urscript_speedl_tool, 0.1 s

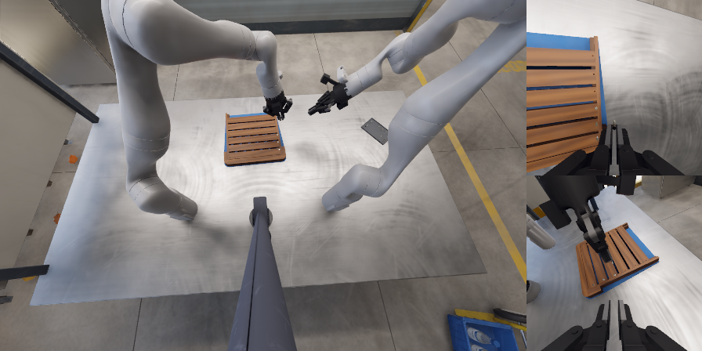R 216 592 530, -67 74 -2, 25 26 93, 10. L 77 632 532, 29 96 1, 95 -29 8, 5. Camera 800, 0 93 36, 100 0 0

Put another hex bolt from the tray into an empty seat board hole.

speedl(in_tool([-0.125, 0.097, -0.050, -0.21, -0.28, 0.98]), a=5) # right
rq_move(225) # right
speedl(in_tool([0.067, -0.037, 0.174, 0.69, 0.04, -0.06]), a=5) # left
rq_move(254) # left
